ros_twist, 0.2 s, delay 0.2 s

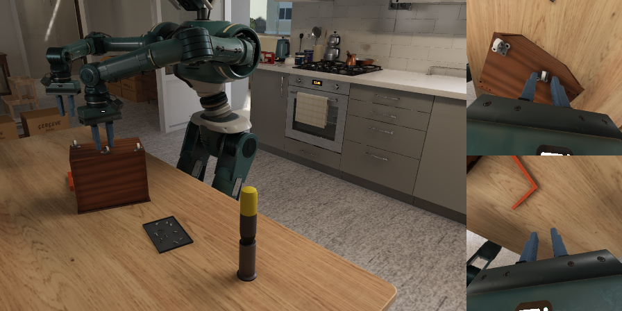R 483 -264 225, 1 -1 -100, 76 -65 1, 26. L 510 122 212, 0 0 -100, 100 0 0, 28. Base. Camera 895 1104 577, -63 -68 -38, -73 68 1

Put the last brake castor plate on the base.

right_twist: {linear: {x: 0.000, y: 0.000, z: 0.000}, angular: {x: 0.00, y: 0.00, z: 0.00}}
right_gripper: {position: 0.026}
left_twist: {linear: {x: 0.000, y: 0.000, z: 0.000}, angular: {x: 0.00, y: 0.00, z: 0.00}}
left_gripper: {position: 0.028}
cmd_vel: {linear: {x: 0.000, y: 0.000}, angular: {z: 0.00}}
